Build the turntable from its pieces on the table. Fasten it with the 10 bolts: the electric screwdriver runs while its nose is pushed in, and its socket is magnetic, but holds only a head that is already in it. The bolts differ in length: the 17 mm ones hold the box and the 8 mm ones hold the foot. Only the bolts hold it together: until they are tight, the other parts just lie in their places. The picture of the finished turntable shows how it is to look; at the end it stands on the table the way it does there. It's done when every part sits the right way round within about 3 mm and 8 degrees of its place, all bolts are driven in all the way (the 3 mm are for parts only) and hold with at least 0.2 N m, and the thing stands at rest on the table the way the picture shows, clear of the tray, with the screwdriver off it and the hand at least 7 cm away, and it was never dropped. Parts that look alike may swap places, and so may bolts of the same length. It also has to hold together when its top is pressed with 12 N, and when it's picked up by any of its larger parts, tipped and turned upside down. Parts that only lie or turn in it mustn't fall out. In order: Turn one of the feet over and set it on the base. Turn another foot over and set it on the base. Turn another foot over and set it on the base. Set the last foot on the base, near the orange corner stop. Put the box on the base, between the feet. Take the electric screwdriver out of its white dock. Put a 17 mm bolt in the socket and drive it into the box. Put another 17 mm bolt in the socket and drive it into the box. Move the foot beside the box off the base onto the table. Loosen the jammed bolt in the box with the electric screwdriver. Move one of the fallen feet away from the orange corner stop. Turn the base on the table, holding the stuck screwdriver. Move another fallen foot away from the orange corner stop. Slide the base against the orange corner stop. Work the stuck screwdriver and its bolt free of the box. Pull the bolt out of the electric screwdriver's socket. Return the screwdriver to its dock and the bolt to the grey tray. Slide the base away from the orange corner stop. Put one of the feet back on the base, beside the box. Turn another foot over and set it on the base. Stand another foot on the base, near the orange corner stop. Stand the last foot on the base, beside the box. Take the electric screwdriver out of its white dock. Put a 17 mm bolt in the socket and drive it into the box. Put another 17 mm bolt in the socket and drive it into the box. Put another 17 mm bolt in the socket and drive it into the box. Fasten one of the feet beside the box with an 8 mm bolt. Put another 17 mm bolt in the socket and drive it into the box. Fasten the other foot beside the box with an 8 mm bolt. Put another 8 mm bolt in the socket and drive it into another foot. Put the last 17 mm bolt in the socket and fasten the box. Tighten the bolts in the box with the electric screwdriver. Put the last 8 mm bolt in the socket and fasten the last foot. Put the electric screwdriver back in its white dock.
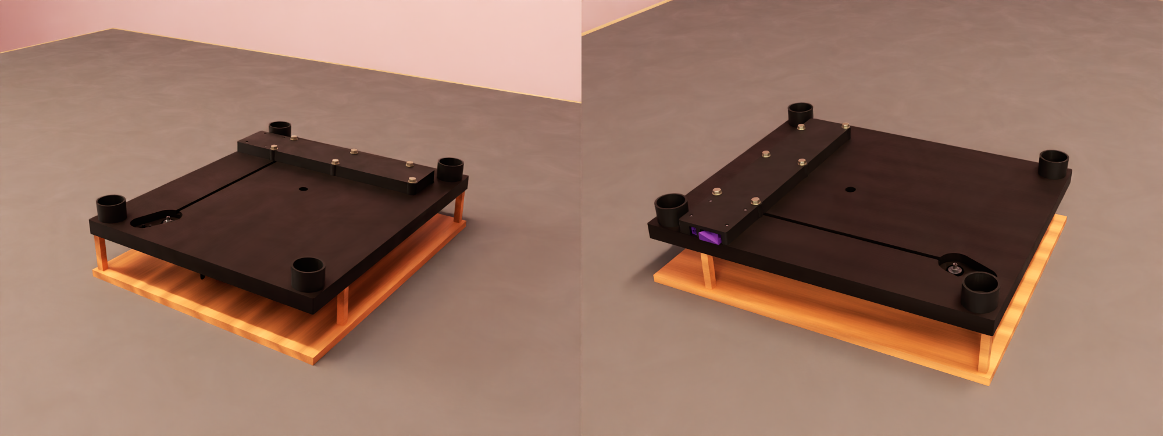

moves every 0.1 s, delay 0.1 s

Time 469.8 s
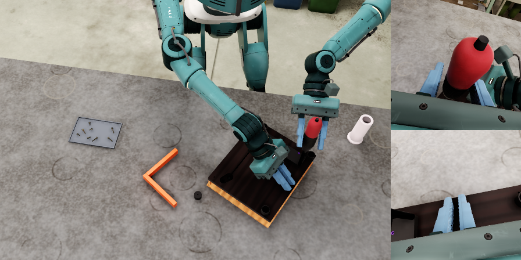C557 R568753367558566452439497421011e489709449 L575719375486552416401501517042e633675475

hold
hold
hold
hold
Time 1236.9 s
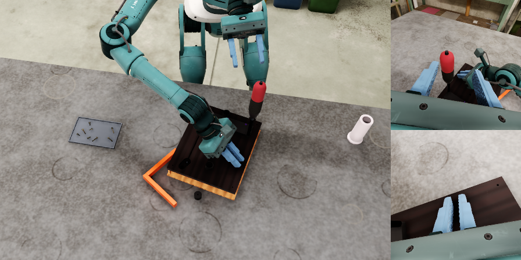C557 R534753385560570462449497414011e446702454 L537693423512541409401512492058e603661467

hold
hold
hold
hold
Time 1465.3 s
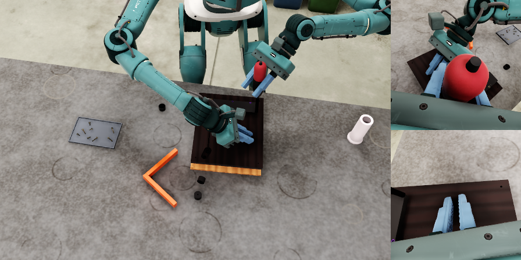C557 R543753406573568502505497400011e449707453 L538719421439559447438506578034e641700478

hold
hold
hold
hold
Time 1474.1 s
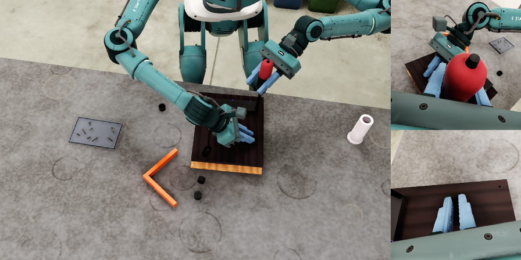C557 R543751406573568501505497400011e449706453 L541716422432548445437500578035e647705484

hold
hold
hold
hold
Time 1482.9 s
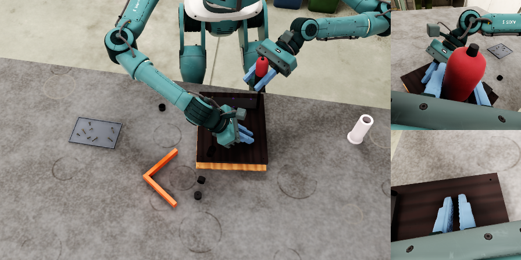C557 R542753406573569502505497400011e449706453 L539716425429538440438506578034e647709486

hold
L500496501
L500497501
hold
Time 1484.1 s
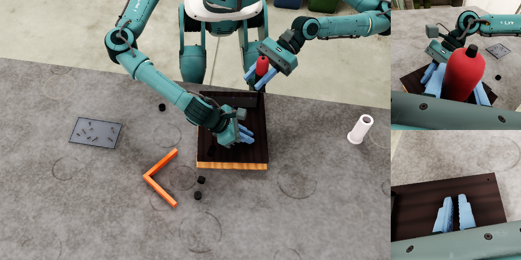C557 R542753406573569502505497400011e449706453 L539715425429539441438506578034e647708485

L500498501
hold
hold
hold
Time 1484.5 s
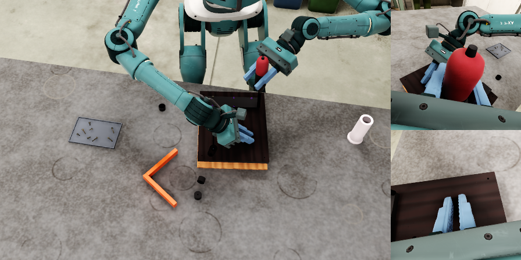C557 R542753406573569502505497400011e449706453 L539715425429538441438506578034e647708486

hold
hold
hold
hold
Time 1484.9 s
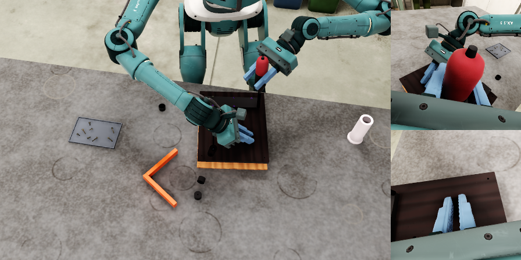C557 R542753406573569502505497400011e449706453 L539715425429539441438506578034e647708486

hold
hold
hold
hold
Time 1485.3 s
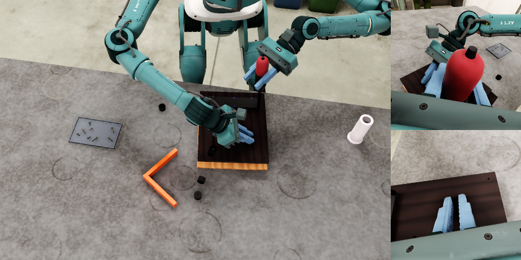C557 R542753406573569502505497400011e449706453 L539715425429539441438506578034e647708486

hold
hold
hold
hold
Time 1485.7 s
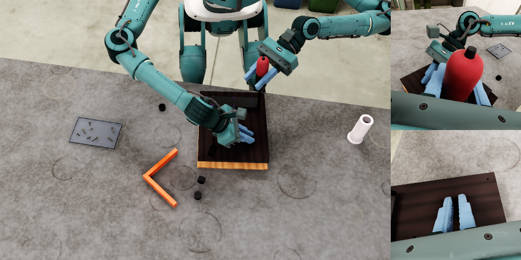C557 R543753406573569502505497400011e449706453 L539715425429538441438506578034e647708486

hold
hold
hold
hold
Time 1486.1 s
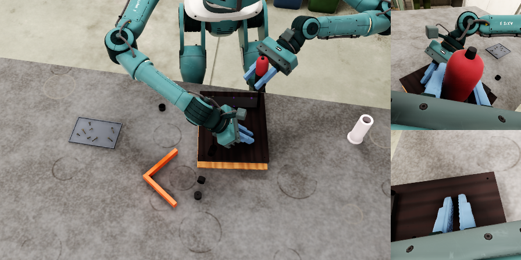C557 R542753406573569502505497400011e449706453 L540715425429538440437506578034e647708486

hold
hold
hold
hold
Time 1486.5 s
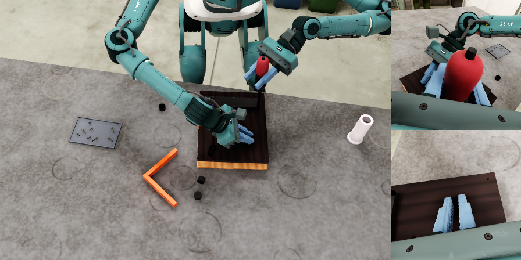C557 R542753406573569502505497400011e449706453 L540714425429538441438505578034e648708486

hold
hold
hold
hold
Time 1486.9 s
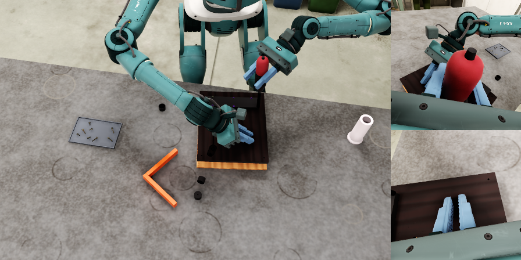C557 R542753406573569502505497400011e449706453 L539714425429539441438506578034e647708485

hold
hold
hold
hold
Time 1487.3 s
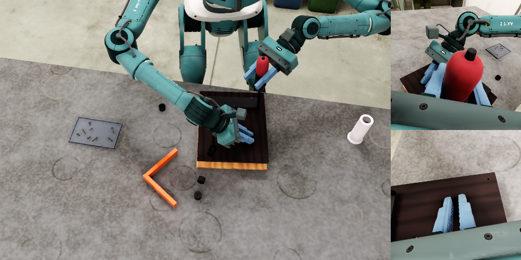C557 R543752406573569502505497400011e449706453 L540714425429538441438505578034e648708486

hold
hold
hold
hold
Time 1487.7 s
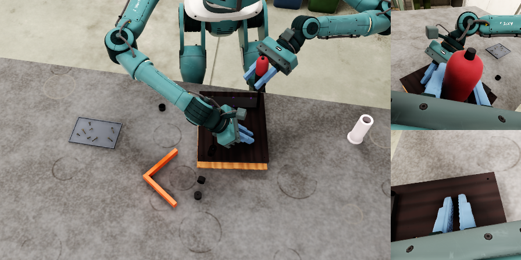C557 R542753406573569502505497400011e449706453 L539714425429539441438505578034e647708486

hold
hold
hold
hold
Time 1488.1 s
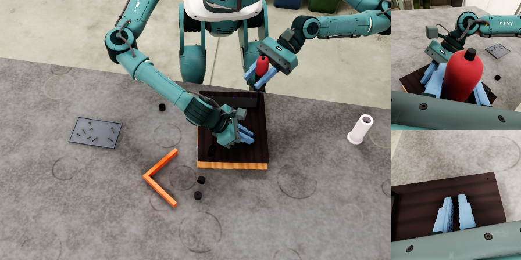C557 R542753406572569502505497400011e449706453 L539714425429538441438505578034e647708486

hold
hold
hold
hold
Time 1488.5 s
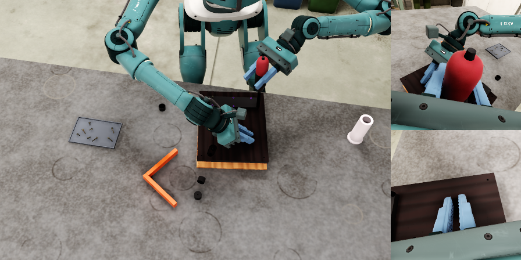C557 R542753406572569502505497400011e449706453 L539714425429539441438505578034e647708485

hold
hold
R500501499 L500500498
R500503497 L500501496
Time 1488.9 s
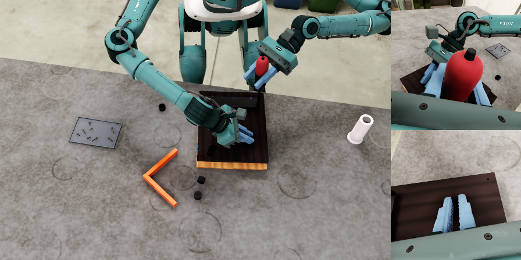C557 R542753406573569502505497400011e449706453 L539714425429539441438506578034e647708485

R499505495 L500501495
R499505495 L500501494
R499506495 L498501493
R499506496 L498500493
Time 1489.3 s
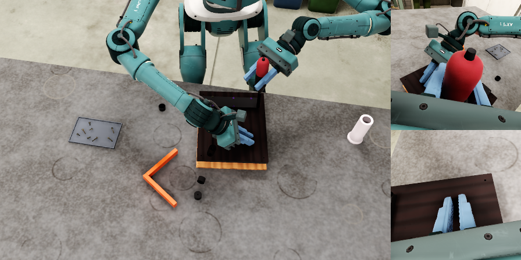C557 R542753404573568501505497400011e450707453 L539715424429539441438504578034e647708485

R499506496 L500500492
R499507495 L499501490
R499507495 L499500489
R499507495 L499501489
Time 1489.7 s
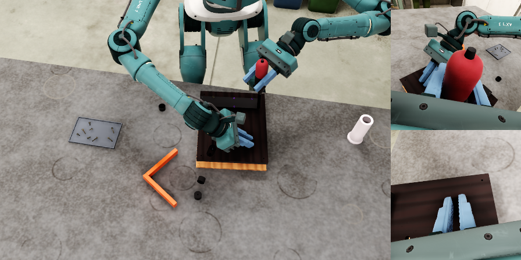C557 R542753402573568501505497400011e451707453 L539714423429539442438504578033e646708484

R499507495 L499501490
R498506495 L499501490
R498506495 L498501491
L498501493
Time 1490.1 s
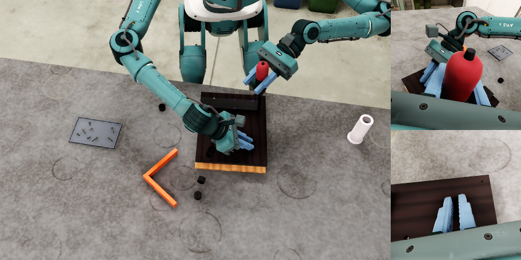C557 R541753400573568501505497400011e453707452 L539714420429539441438505578034e645708483

hold
hold
hold
hold
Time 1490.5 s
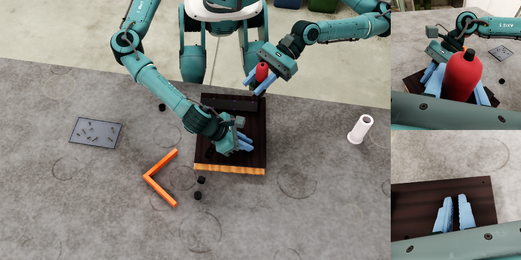C557 R542753399573568501505497400011e453707452 L539714420429539441438505578034e645708483

hold
L500501496
hold
hold
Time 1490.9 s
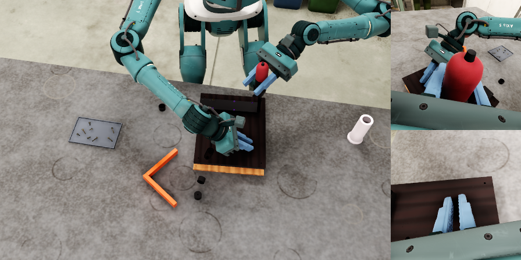C557 R542753399573568501505497400011e453707452 L539714420429539441438505578034e645708483

hold
hold
hold
hold
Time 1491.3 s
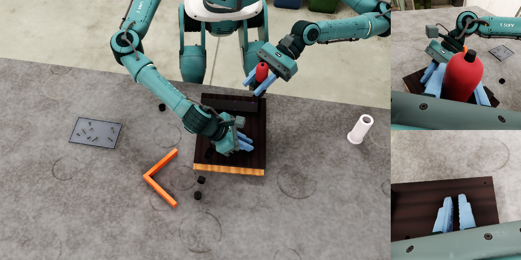C557 R541753399573568501505497400011e453707452 L538714419429539441438505578033e645708483

L500502498
L500501498
hold
hold
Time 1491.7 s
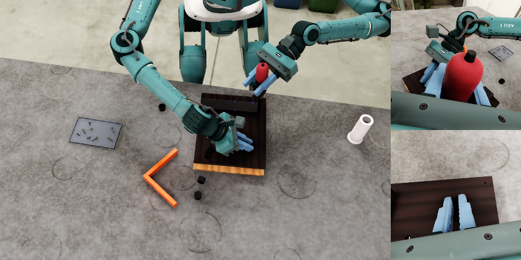C557 R542753399573568501505497400011e453707452 L539714419429539441438505578033e645707483

hold
hold
hold
hold
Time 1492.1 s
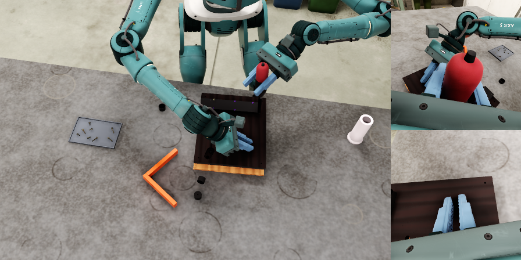C557 R541753399573568501505497400011e453707452 L538714419429539441438505578034e645707483

hold
hold
hold
hold
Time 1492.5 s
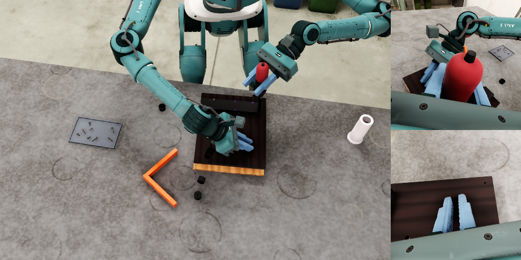C557 R541753399573568501505497400011e453707452 L539714419430539441438505578034e645707483

hold
hold
R499507498 L500501496
R499507496 L499501494
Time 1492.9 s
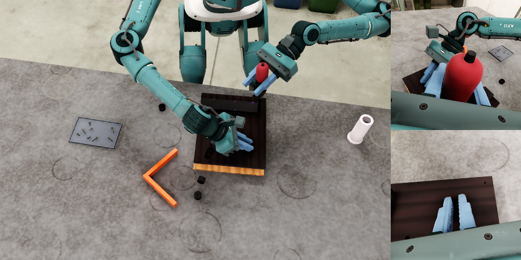C557 R541753399573568501505497400011e453707452 L538714419429539441438505578034e645707483

R499507495 L499501493
R499508495 L499500492
R499508495 L499501491
R499507495 L499501490
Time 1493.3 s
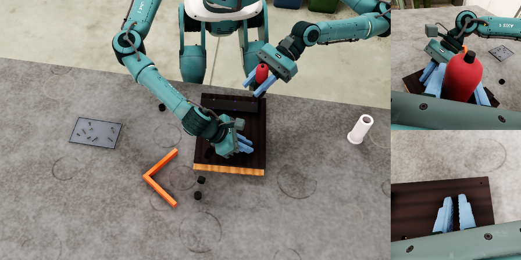C557 R541753397573568501505497400011e455708452 L538714418429540442438504578034e644707482

R498507495 L499501490
R498507495 L498501490
R498507494 L498501489
R499507494 L498502488e497498497
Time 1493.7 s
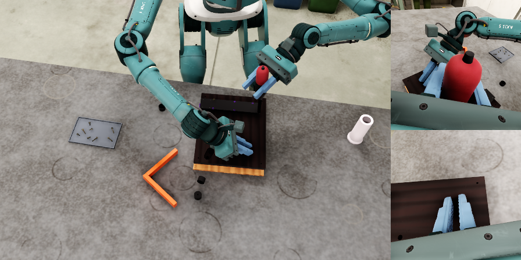C557 R541753395573568501505497400011e457708451 L538714416429539442438504578034e643707481

R499507494 L498501489
R500507496 L499501490
R500507498
L499501493
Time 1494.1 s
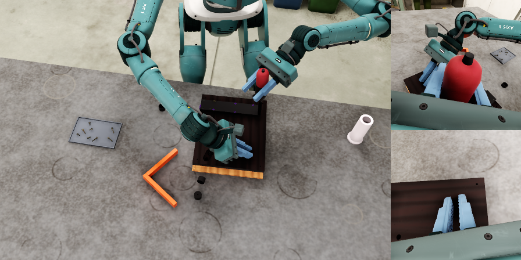C557 R541753393573568502505497400011e458707451 L537714414429540442438504578034e643706480

hold
hold
hold
hold
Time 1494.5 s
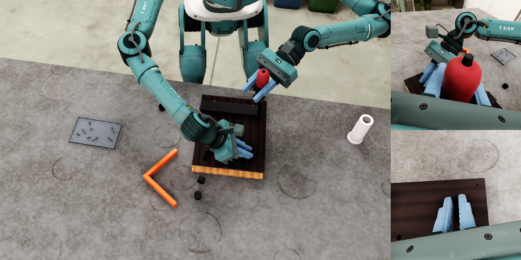C557 R541753393573568501505497400011e458707451 L537714414429539441438504578034e643706480

hold
hold
hold
hold
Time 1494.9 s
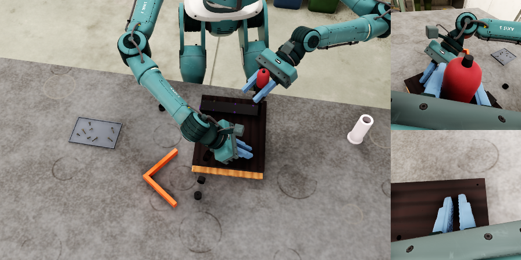C557 R541753393573568501505497400011e458707451 L537714413429539441438504578035e643706480

hold
hold
hold
hold
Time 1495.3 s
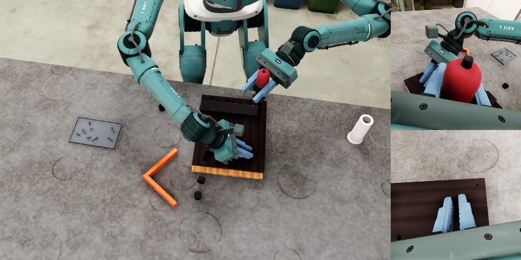C557 R541753393573568501505497400011e458707451 L537714413429539441438504578035e643706480

hold
hold
hold
hold
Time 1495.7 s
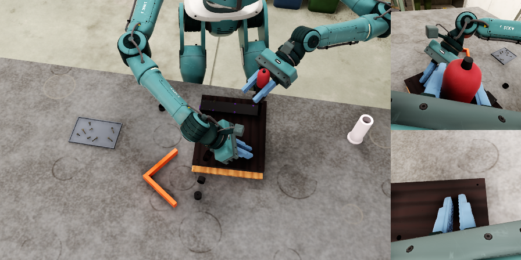C557 R541753393573568501505497400011e458707451 L537714413429539441438504578035e643706480

hold
hold
hold
hold
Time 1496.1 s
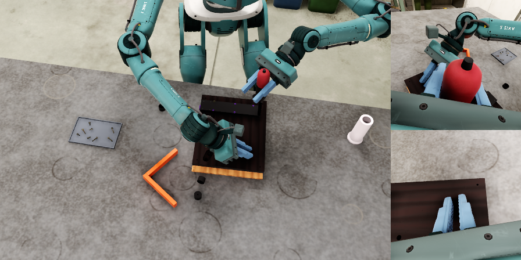C557 R541753393573568501505497400011e458707451 L537714413429539441438504578034e643706480

hold
hold
hold
hold
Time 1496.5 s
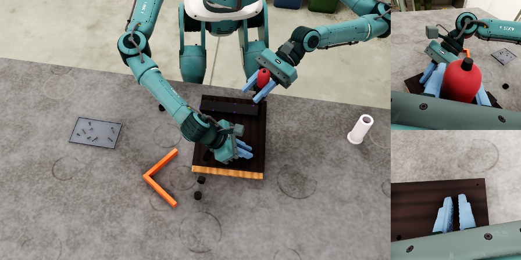C557 R541753393573568501505497400011e458707451 L537714413429539441438504578035e643706480

hold
hold
hold
hold
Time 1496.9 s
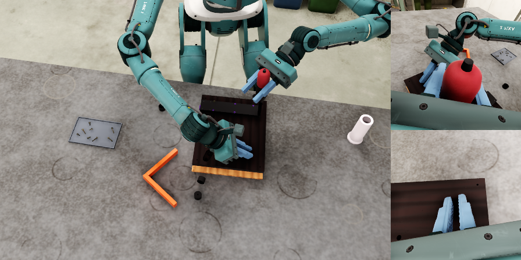C557 R541753393573568501505497400011e458707451 L537714413429540442438504578034e642706480

hold
hold
hold
hold
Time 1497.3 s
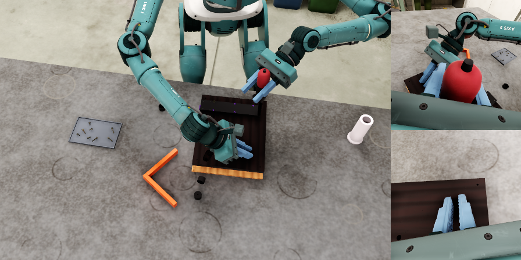C557 R541753393573568501505497400011e458707451 L537714413429539441438504578034e642706480

hold
hold
hold
hold
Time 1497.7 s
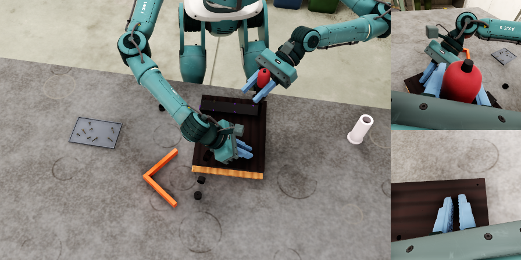C557 R541753393573568501505497400011e458707451 L537714413429540442438504578034e642706480

hold
hold
hold
hold
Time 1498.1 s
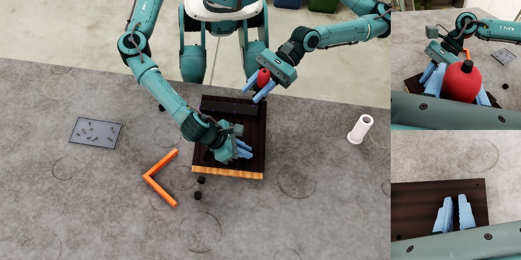C557 R541753393573568501505497400011e458707451 L537714413429539441438504578034e642706480

hold
hold
hold
hold
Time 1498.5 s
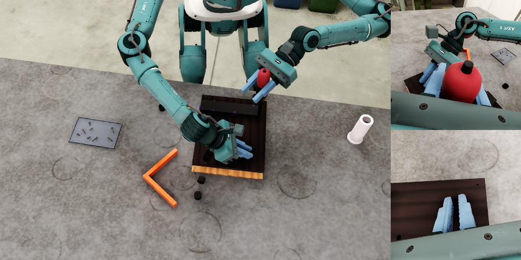C557 R541753393573568501505497400011e458707451 L537714413429540441438504578034e642706480

hold
hold
hold
hold
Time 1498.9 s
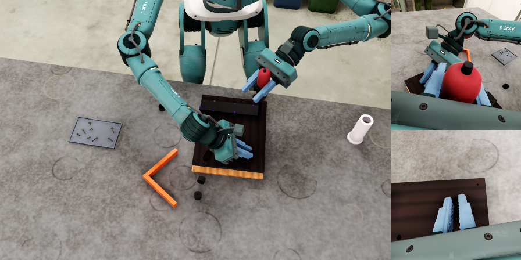C557 R541753393573568501505497400011e458707451 L537714413429539441438505578035e642706480

hold
hold
hold
hold
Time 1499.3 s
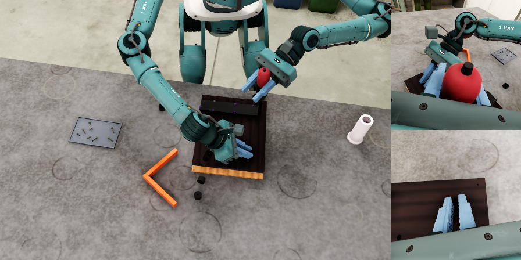C557 R541753393573568501505497400011e458707451 L537714413429539441438505578035e642706480

hold
hold
hold
hold
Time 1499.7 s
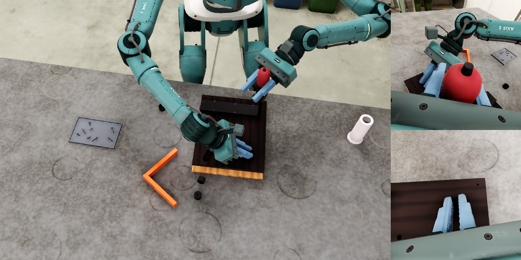C557 R541753393573568501505497400011e458707451 L537714414429539441438505578034e642706480

hold
hold
hold
hold
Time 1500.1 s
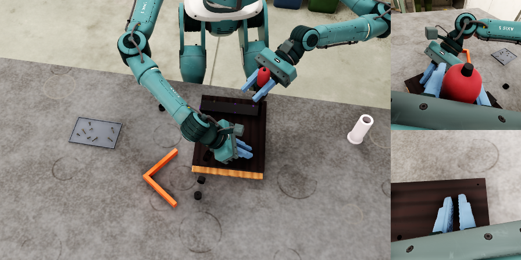C557 R540753393573568501505497400011e458708451 L537714414429539441438506578034e642706480

hold
hold
hold
hold
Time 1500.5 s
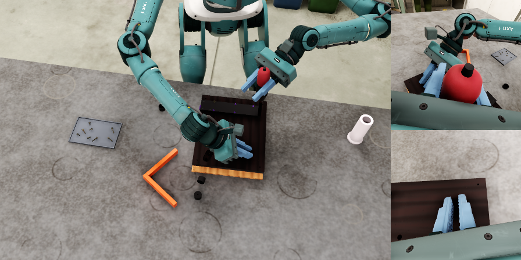C557 R540753393573568501505497400011e458708451 L537713414429538441438505578034e642706480

L502503496
L503502497499500500500
L504502497
L504501498499500499500
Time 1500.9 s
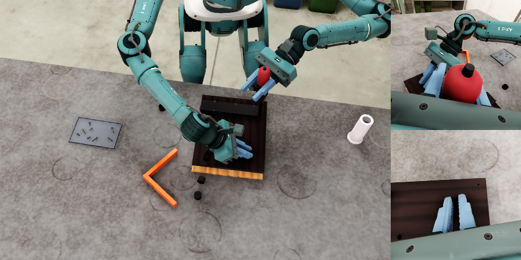C557 R540753393573568501505497400011e458708451 L537713414429537441438505578034e643707481

L503502497
hold
hold
hold
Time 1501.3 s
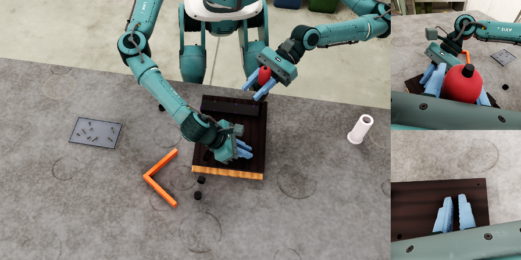C557 R540753393573568501505497400011e458707451 L537713414429537440438506578034e643707481

hold
hold
hold
hold
